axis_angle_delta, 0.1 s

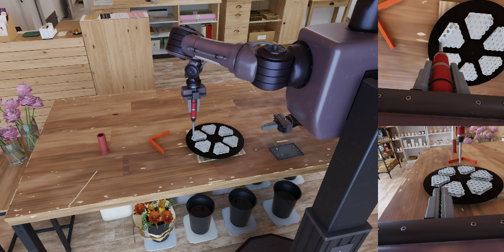R 452 -12 882, 0 99 -13, 100 0 0, 2. L 547 333 978, 0 0 -100, 5 -100 0, 29. Base. Camera -520 563 1644, 80 -16 -58, -20 -98 -1

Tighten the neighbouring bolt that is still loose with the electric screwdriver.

right position: -0.1 0.0 0.0; gripper: 0.0
left position: 2.2 -1.0 0.9; rotation: -0.05 0.02 -1.00 1.3; gripper: 0.0
